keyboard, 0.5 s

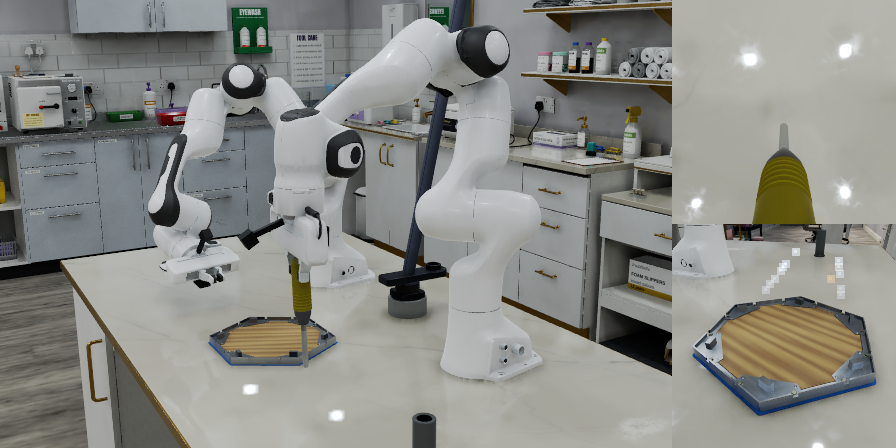R -320 606 1967, 62 26 -74, -77 0 -64, 9. L -75 412 1370, -4 100 -2, -38 0 92, 34. Camera 707, 0 23 97, 100 2 0

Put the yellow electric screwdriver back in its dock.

L> d80 r10 s88 q18 x7
